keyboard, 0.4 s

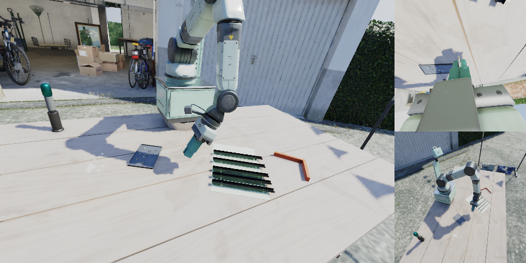R 8 367 525, -47 87 -17, 27 -4 -96, 5. Camera 451, 5 47 88, 99 -11 0

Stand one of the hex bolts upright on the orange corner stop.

> d93 r6 s4 k4 q17 j8
